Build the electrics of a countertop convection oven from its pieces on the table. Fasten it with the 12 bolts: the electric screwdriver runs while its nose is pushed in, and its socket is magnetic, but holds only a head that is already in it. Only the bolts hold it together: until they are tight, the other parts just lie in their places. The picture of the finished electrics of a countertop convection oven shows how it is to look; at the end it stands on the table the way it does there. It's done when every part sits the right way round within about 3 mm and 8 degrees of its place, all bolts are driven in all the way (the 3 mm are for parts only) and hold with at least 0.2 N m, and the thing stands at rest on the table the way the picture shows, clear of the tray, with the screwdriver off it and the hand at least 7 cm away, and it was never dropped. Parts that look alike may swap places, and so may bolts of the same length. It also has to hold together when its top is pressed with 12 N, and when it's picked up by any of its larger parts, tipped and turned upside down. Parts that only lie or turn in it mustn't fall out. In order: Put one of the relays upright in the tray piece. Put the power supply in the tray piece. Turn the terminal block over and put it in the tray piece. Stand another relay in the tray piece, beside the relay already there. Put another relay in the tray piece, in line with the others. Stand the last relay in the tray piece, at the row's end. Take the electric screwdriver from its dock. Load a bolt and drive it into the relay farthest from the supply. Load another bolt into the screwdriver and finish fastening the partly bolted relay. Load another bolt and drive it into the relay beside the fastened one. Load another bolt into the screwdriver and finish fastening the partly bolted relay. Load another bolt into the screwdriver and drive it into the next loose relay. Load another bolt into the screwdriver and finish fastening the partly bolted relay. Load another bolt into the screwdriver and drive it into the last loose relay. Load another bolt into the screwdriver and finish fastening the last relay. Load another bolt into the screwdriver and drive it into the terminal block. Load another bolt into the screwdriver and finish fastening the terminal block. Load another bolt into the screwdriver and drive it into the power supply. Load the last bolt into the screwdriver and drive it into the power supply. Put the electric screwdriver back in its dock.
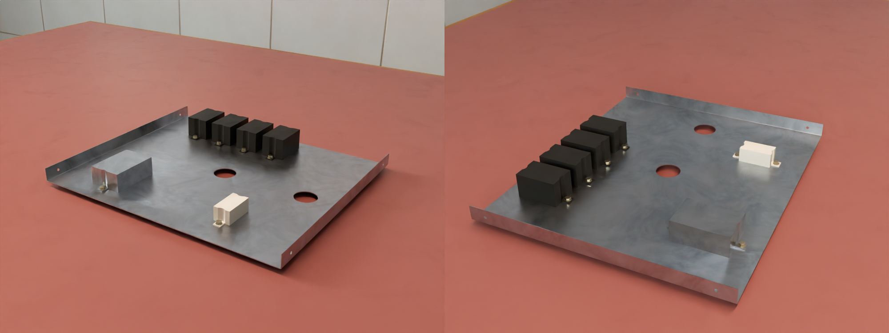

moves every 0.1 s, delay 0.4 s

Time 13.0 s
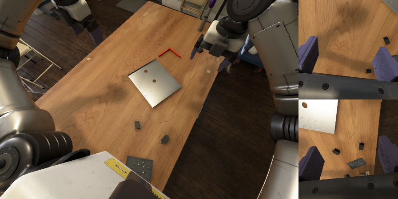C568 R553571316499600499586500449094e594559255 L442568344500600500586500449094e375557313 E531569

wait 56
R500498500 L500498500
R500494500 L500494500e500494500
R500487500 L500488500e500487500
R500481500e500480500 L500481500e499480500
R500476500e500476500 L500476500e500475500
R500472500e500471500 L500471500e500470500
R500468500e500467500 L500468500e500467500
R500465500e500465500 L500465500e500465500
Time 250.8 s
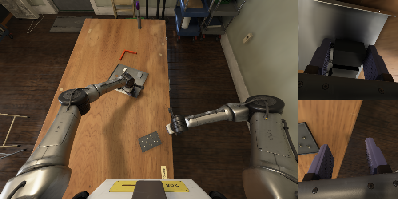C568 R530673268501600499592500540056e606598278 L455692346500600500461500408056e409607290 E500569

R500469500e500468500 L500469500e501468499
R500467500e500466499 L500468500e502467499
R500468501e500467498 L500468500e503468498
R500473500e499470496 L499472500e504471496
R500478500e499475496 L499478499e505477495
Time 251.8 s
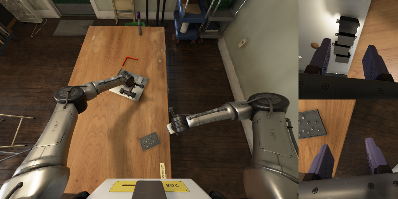C569 R539666267501600499592500540056e614592277 L464684345500600500461500408056e417600290 E500569

hold
hold
hold
hold
hold
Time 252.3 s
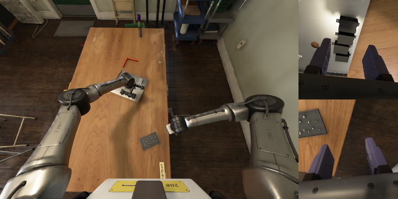C568 R539674268501600499592500540056e614598278 L465692345500600500461500408056e418607290 E500569

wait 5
R500500500500500500524
R500500504500502500500
R499499509500505500500
R499496519501510501500
R499493529502516502500
R498491538502521502500
R496489543501525503500
R495489546500528503500
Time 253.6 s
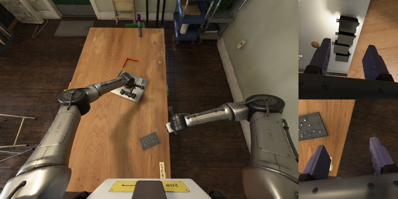C568 R539673273500600500595500530080e615597278 L465692345500600500461500408056e418607290 E500569

R496489547500529504500e497494505
R496489548499529504500
R496489548498530504500
R496490548498530505500
R497491549497531505500
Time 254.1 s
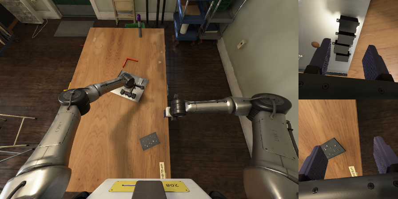C568 R537668293496600502599505488080e615594278 L465692345500600500461500408056e418607290 E500569

R497491550496531505500e488499509
R495491550496532506500
R493490550496532506500
R493490550495533506500
R494489550494534506500e477499513
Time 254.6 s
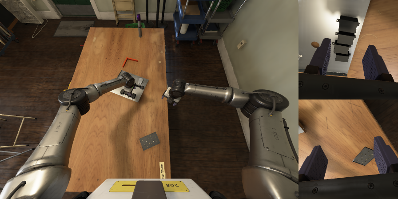C568 R534661318488599500577510437080e609592281 L464690344500600500461500408056e417605288 E500569

R496488550493535506500
R496488546494533506500
R495490540494529505500
R496494529496522504500
R498497519497514503500
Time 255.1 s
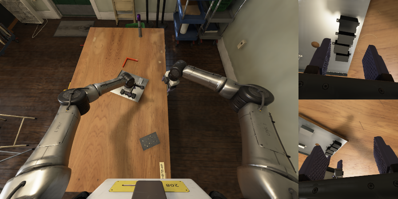C568 R531655344478598500526506404080e598592287 L464690344500600500461500408056e417605288 E500569

R500499509499508501500 L500500500
R501500503500503500500
R500500501
hold
hold
